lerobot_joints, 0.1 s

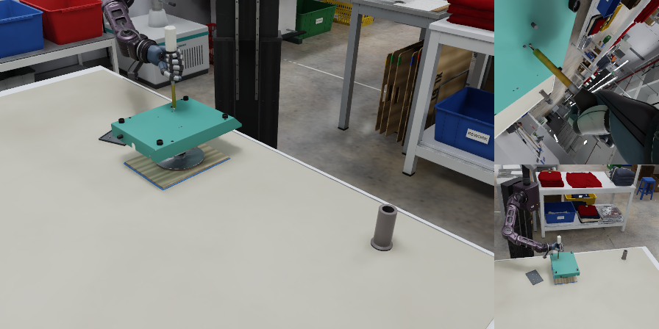R joints 41 56 -61 84 -15 31 -21, 582 -183 258, 95 31 -7, -32 94 -15, 0, tips 29 54 86, 16 31 58, 4 29 58, -8 26 55, -18 25 54. Torso joints 772. Base. Camera 1779 8 705, -86 0 -51, -1 100 1
{"j1.pos": 40.9, "j2.pos": 55.6, "j3.pos": -61.0, "j4.pos": 83.6, "j5.pos": -15.1, "j6.pos": 30.6, "j7.pos": -20.7, "grip.pos": 0, "thumb_x.pos": 29.5, "thumb_y.pos": 53.6, "thumb_z.pos": 86.2, "index_x.pos": 16.4, "index_y.pos": 30.5, "index_z.pos": 58.5, "middle_x.pos": 4.2, "middle_y.pos": 29.3, "middle_z.pos": 58.3, "ring_x.pos": -7.9, "ring_y.pos": 25.7, "ring_z.pos": 55.0, "little_x.pos": -18.0, "little_y.pos": 24.7, "little_z.pos": 53.5, "t1.pos": 771.7, "forward.pos": 0.0, "left.pos": 0.0, "turn_left.pos": 0.0}

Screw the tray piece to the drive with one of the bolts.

{"j1.pos": 40.8, "j2.pos": 55.9, "j3.pos": -61.2, "j4.pos": 84.4, "j5.pos": -15.1, "j6.pos": 30.1, "j7.pos": -20.4, "grip.pos": 0, "thumb_x.pos": 28.8, "thumb_y.pos": 56.2, "thumb_z.pos": 85.3, "index_x.pos": 17.0, "index_y.pos": 37.5, "index_z.pos": 47.4, "middle_x.pos": 3.7, "middle_y.pos": 39.3, "middle_z.pos": 47.3, "ring_x.pos": -8.6, "ring_y.pos": 36.7, "ring_z.pos": 43.1, "little_x.pos": -18.8, "little_y.pos": 34.5, "little_z.pos": 38.0, "t1.pos": 771.8, "forward.pos": 0.0, "left.pos": -0.1, "turn_left.pos": 0.0}
